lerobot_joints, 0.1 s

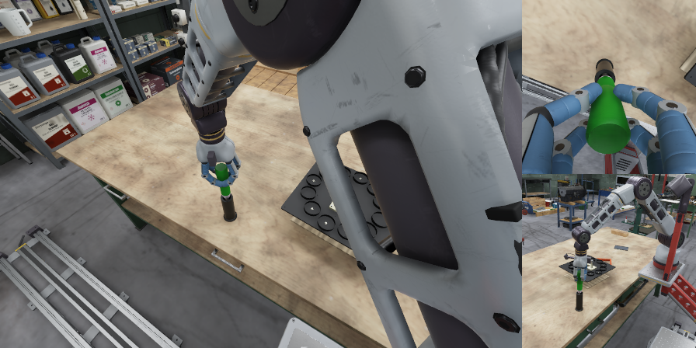R joints -61 41 92 -3 48 126, 552 525 208, 2 -4 -100, 46 -89 4, 11, tips 21 -14 144, 18 12 145, -18 4 141, -18 -5 142. Torso joints 475. Base. Head 30 48. Camera 248 229 684, 58 33 -74, 50 -87 0
{"j1.pos": -60.8, "j2.pos": 41.3, "j3.pos": 91.7, "j4.pos": -3.0, "j5.pos": 48.5, "j6.pos": 125.5, "grip.pos": 9, "thumb_x.pos": 20.7, "thumb_y.pos": -14.3, "thumb_z.pos": 143.7, "index_x.pos": 18.4, "index_y.pos": 12.4, "index_z.pos": 144.5, "middle_x.pos": -18.4, "middle_y.pos": 4.4, "middle_z.pos": 141.2, "ring_x.pos": -18.4, "ring_y.pos": -5.2, "ring_z.pos": 142.3, "t1.pos": 475.0, "forward.pos": 0.0, "left.pos": 0.0, "turn_left.pos": 0.0, "pan.pos": 29.7, "tilt.pos": 48.0}

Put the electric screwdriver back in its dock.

{"j1.pos": -60.8, "j2.pos": 41.2, "j3.pos": 91.7, "j4.pos": -3.0, "j5.pos": 48.5, "j6.pos": 125.5, "grip.pos": 0, "thumb_x.pos": 17.9, "thumb_y.pos": 11.9, "thumb_z.pos": 128.8, "index_x.pos": 18.4, "index_y.pos": -26.0, "index_z.pos": 118.3, "middle_x.pos": -18.4, "middle_y.pos": -25.0, "middle_z.pos": 119.6, "ring_x.pos": -18.4, "ring_y.pos": 25.1, "ring_z.pos": 119.4, "t1.pos": 475.1, "forward.pos": 0.0, "left.pos": 0.0, "turn_left.pos": 0.0, "pan.pos": 29.7, "tilt.pos": 48.0}
